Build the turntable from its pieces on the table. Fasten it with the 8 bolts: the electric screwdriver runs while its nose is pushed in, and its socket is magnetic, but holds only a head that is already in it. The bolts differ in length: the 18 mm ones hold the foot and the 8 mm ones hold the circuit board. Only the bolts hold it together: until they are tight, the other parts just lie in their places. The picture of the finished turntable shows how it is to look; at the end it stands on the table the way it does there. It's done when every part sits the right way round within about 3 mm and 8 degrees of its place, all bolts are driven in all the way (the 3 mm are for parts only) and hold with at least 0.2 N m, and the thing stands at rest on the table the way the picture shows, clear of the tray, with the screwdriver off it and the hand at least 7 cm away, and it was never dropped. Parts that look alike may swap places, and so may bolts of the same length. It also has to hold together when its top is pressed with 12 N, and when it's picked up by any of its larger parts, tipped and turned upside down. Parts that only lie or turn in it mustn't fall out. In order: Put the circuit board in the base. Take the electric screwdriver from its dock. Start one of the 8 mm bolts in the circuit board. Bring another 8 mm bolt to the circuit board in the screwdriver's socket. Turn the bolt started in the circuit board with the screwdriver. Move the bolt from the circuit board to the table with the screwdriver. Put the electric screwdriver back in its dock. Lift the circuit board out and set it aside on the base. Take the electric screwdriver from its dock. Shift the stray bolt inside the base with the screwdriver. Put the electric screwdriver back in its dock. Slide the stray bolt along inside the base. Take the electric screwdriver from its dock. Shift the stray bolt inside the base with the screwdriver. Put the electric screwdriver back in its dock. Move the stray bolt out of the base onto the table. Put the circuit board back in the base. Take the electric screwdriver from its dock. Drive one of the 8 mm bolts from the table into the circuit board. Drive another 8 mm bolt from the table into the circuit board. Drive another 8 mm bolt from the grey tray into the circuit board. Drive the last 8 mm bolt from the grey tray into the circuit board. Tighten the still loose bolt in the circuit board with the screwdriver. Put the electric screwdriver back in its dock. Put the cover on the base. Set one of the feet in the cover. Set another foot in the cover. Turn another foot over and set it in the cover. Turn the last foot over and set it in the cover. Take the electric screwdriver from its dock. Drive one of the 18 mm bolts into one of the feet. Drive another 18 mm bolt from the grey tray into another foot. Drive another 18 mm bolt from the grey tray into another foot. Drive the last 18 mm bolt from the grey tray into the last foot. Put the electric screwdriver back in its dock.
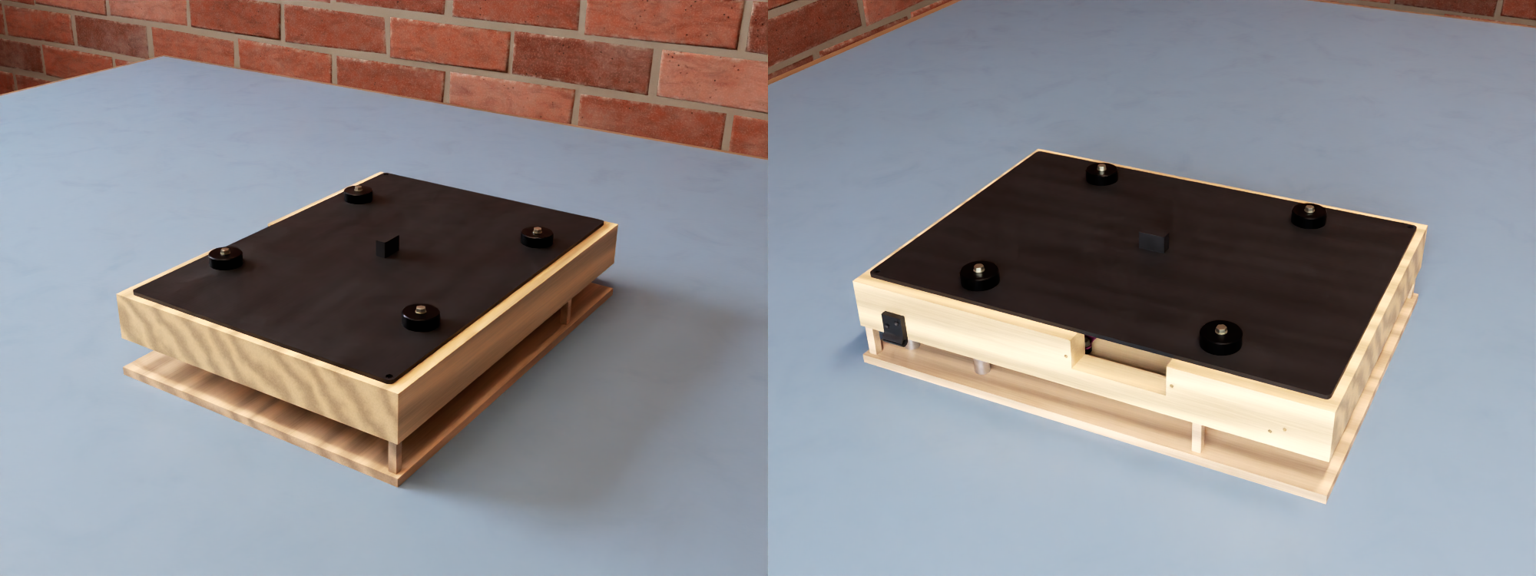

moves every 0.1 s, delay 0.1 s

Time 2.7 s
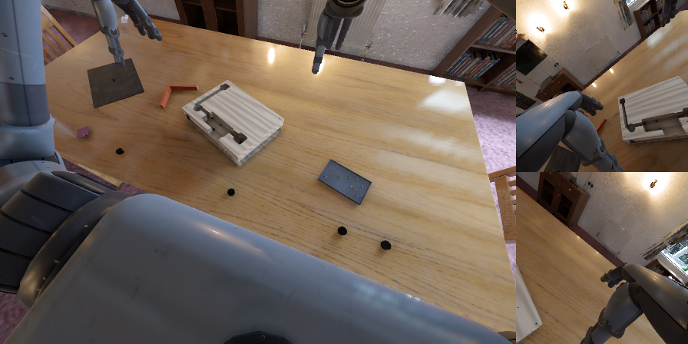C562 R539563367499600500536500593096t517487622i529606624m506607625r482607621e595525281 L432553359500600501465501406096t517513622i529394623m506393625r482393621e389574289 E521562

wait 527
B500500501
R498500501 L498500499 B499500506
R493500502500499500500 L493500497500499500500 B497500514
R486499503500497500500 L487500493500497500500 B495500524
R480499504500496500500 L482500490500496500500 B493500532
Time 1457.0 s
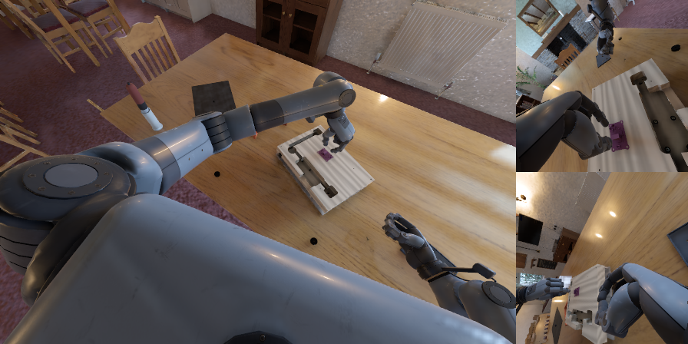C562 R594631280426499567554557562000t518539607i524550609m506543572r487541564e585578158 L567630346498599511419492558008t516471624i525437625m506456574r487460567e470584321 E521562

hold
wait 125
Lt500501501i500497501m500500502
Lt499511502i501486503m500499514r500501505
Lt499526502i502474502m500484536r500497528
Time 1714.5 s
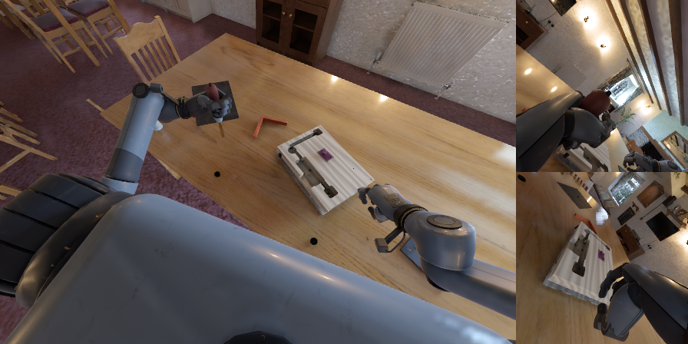C562 R584630289519598509482494598001t517534607i525559609m506544575r487540567e623528206 L483591347578499438438501422000t538443606i524464571m506465571r488469565e410607271 E521562

L542501476501515500500
L542501477501515500500
L543502476500515500500
L542503476500514500500i501493485
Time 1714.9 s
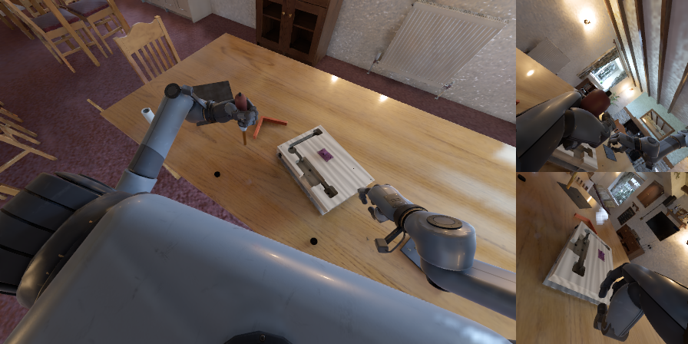C562 R584630289519598509482494598001t517534607i525559609m506544575r487540567e623528206 L502592336562498421421502438000t538443606i524464571m506465571r488469565e416609278 E521562

L542503476501514501500
L543501477501515501500
L543500478500515500500
L542500478500514500500
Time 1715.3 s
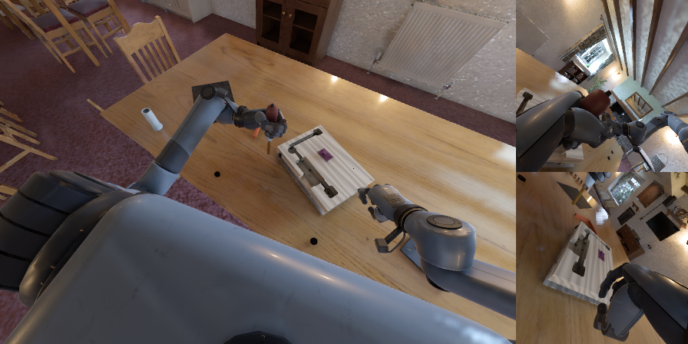C562 R584630289519598509482494598001t517534607i525559609m506544575r487540567e623528206 L521593325542497409409502458000t538443606i524464571m506465570r488469565e426610287 E521562

L542501478501514500500r499490489
L543501476501514500500
L542501475500514500500m500492486
L538503476501513501500
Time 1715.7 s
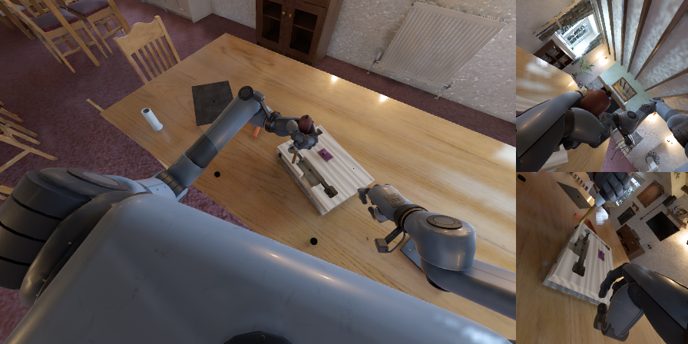C562 R584630289519598509482494598001t517534607i525559609m506544575r487540567e623528206 L539594314520496402402503480000t538443606i524464571m506465570r488469566e441610295 E521562

L532506480501510501500
L520510487501506500500
L510513494501503500500
L503511498
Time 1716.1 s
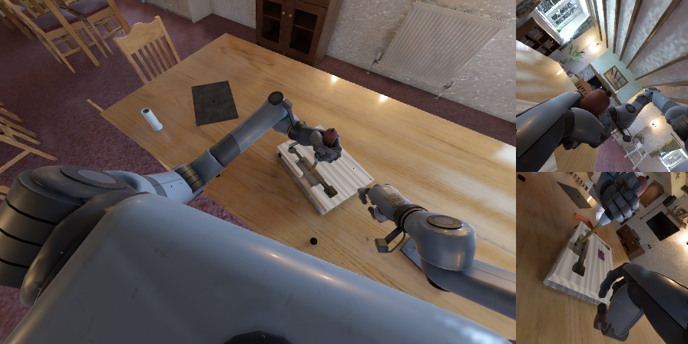C562 R584630289519598509482494598001t517534607i525559609m506544575r487540567e623528206 L549598308508496400400502492000t538443606i524464571m506465571r488469566e451609298 E521562

L499508499
hold
hold
L500499500
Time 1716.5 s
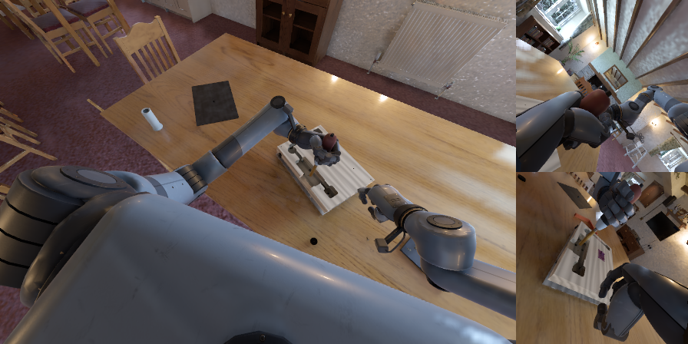C562 R584630289519598509482494598001t517534607i525559609m506544575r487540567e623528206 L549601308508496400400502491000t538443606i524464571m506465571r488469566e451609297 E521562

hold
hold
hold
hold
hold
hold
hold
hold
hold
hold
hold
hold
hold
hold
hold
hold
hold
hold
hold
hold
hold
hold
hold
hold
hold
hold
hold
hold
hold
hold
Lm500492487
hold
hold
hold
hold
hold
hold
hold
Lr499490488
Lm500493486
hold
hold
hold
hold
hold
hold
hold
hold
hold
hold
hold
hold
hold
hold
hold
hold
hold
hold
hold
hold
Lm500493485
hold
hold
hold
hold
hold
hold
hold
hold
hold
hold
hold
hold
hold
hold
hold
hold
hold
hold
hold
Lm500492486
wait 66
L500501500
L500504500502500500500
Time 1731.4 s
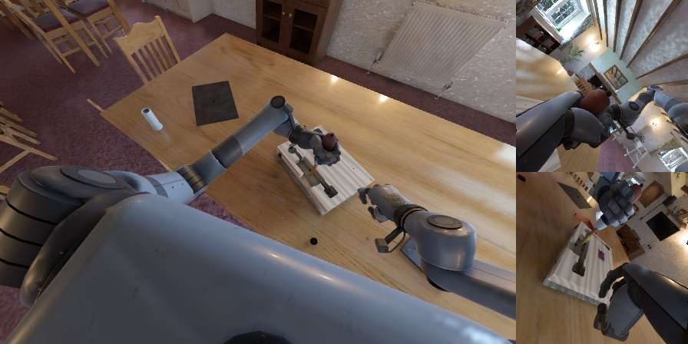C562 R584630289519598509482494598001t517534607i525559609m506544575r487540567e623528206 L549601308509496400400502491000t538443606i524464571m506465571r488469566e451609297 E521562

L500508500
L500510499501500501500
L500511499501500501500
L500511500502500501500
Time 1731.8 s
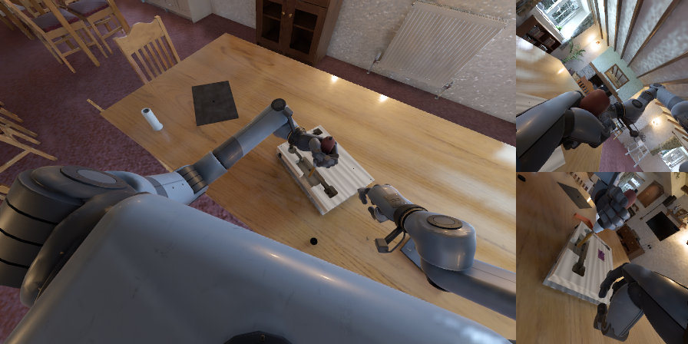C562 R584630289519598509482494598001t517534607i525559609m506544575r487540567e623528206 L549605308509497400400501491000t538443606i524464571m506465571r488469566e451610297 E521562

L500509500
L500506500
L500503500
L501501501
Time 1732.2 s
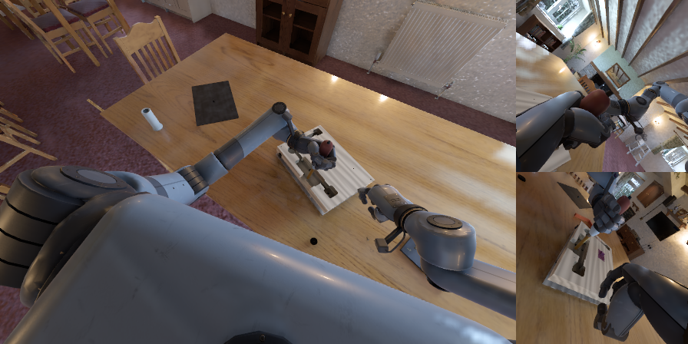C562 R584630289519598509482494598001t517534607i525559609m506544575r487540567e623528206 L549609308509498400400501491000t538443606i524464571m506465571r488469566e452610297 E521562

L502500501
L502500500
L502500500
hold
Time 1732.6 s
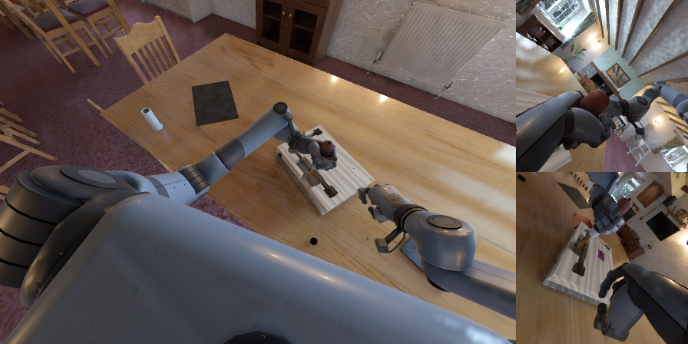C562 R584630289519598509482494598001t517534607i525559609m506544575r487540567e623528206 L550609308508498400400501492000t538443606i524464571m506465571r488469566e453609297 E521562

L501499501
L502499501
L503499501
L502499502
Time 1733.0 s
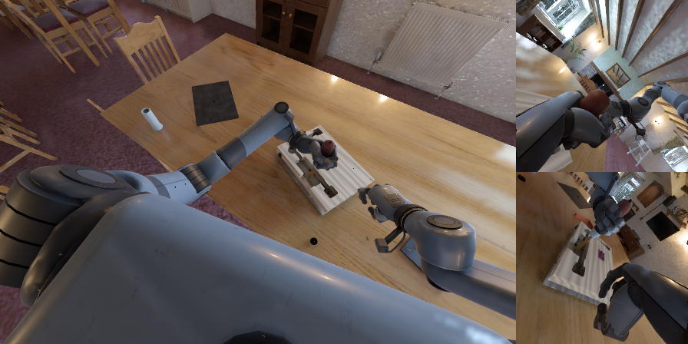C562 R584630289519598509482494598001t517534607i525559609m506544575r487540567e623528206 L551609309508498400400501491000t538443606i524464571m506465571r488469566e454609298 E521562

L502499502
L501499502
L501499502
L501499502
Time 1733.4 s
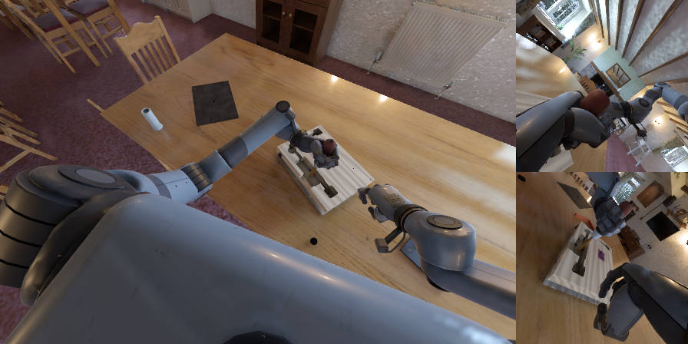C562 R584630289519598509482494598001t517534607i525559609m506544575r487540567e623528206 L551609310508498400400501491000t538443606i524464571m506465571r488469566e454609298 E521562

L500498502
L500498502
L500499502
L501500502
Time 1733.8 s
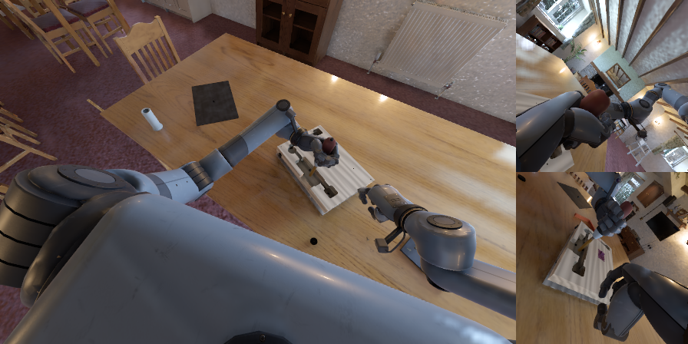C562 R584630289519598509482494598001t517534607i525559609m506544575r487540567e623528206 L552609311508498400400501491000t538443606i524464571m506465571r488469566e455608299 E521562

L501500502
L501500502
L500500502
L500499501
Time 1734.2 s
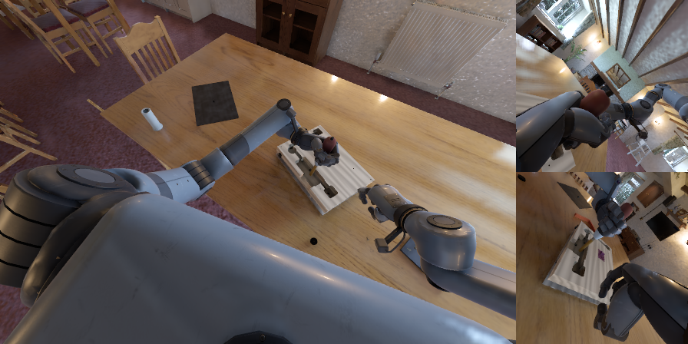C562 R584630289519598509482494598001t517534607i525559609m506544575r487540567e623528206 L552609312508498400400501492000t538443606i524464571m506465571r488469566e456608300 E521562

Lr499490487
hold
hold
Lr499490488
hold
hold
hold
hold
Lm500492487
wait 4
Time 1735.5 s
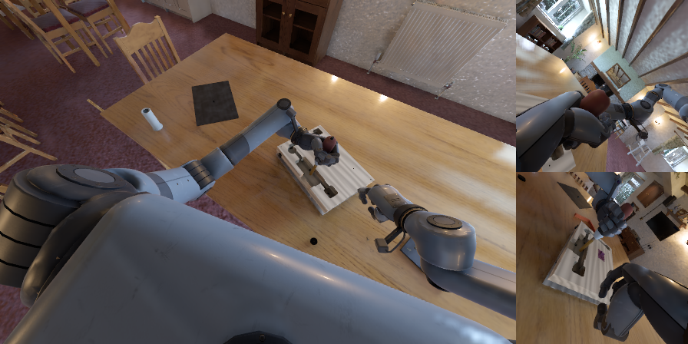C562 R584630289519598509482494598001t517534607i525559609m506544575r487540567e623528206 L552609312509498400400501491000t538443606i524464571m506465571r488469566e456608300 E521562

hold
hold
hold
hold
hold
hold
Lr499490489
hold
Lm500492486
hold
hold
hold
hold
hold
hold
Lm500493486
hold
hold
hold
Lr499490488
hold
hold
hold
hold
hold
hold
hold
hold
hold
hold
hold
hold
hold
Lm500493485
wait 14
Lm500492486
hold
hold
hold
hold
L499499500
L499498500
L500495500
L500494500
L501495502
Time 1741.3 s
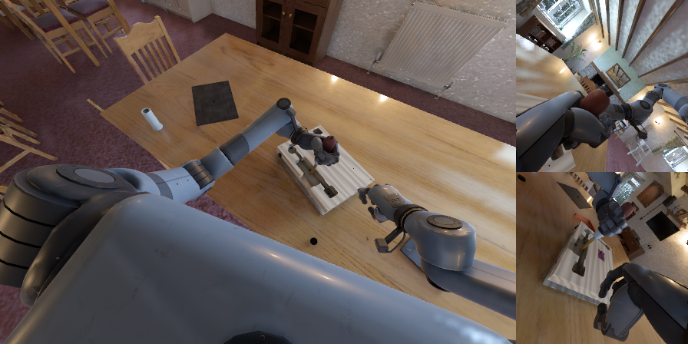C562 R584630289519598509482494598001t517534607i525559609m506544575r487540567e623528206 L552608312509498400400501491000t538443606i524464571m506465571r488469566e456607300 E521562

L501497504
L502499504
L502500504
L502501502
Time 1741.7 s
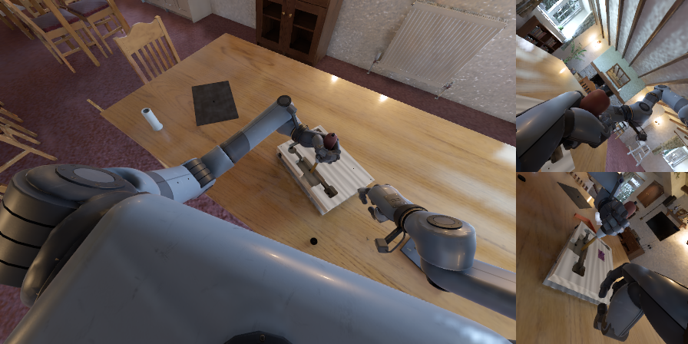C562 R584630289519598509482494598001t517534607i525559609m506544575r487540567e623528206 L553607314508498400400501492000t538443606i524464571m506465571r488469566e457606301 E521562

L501501500
L500501499
L499501500
L498501499
